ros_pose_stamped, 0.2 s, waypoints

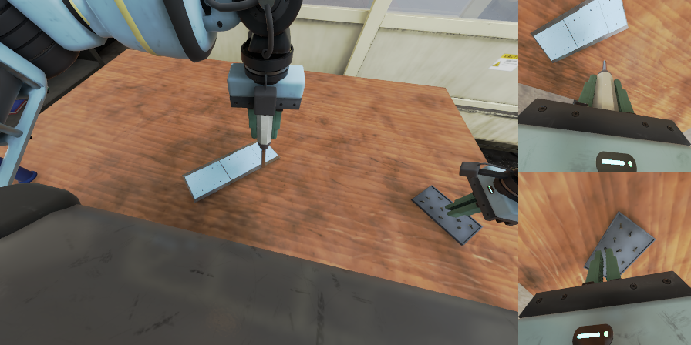R 456 -440 817, -1 0 -100, 100 -4 -1, 7. L 452 62 988, 0 0 -100, 17 -99 0, 30. Base. Camera 198 15 1246, 51 12 -85, 22 -97 0
right_pose: {position: {x: 0.4565, y: -0.4404, z: 0.8174}, orientation: {x: -0.721, y: -0.693, z: 0.002, w: 0.002}}
right_gripper: {position: 0.0074}
left_pose: {position: {x: 0.4521, y: 0.0622, z: 0.9885}, orientation: {x: 0.996, y: 0.084, z: -0.001, w: 0.001}}
left_gripper: {position: 0.0296}
base: {forward: 0.0000, left: 0.0000, turn_left: 0.000}

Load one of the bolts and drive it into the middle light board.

right_pose: {position: {x: 0.4562, y: -0.4409, z: 0.8174}, orientation: {x: -0.725, y: -0.689, z: 0.000, w: 0.003}}
right_gripper: {position: 0.0087}
left_pose: {position: {x: 0.4522, y: 0.0626, z: 0.9902}, orientation: {x: 0.997, y: 0.081, z: -0.001, w: 0.001}}
left_gripper: {position: 0.0145}
base: {forward: -0.0001, left: -0.0083, turn_left: 0.000}
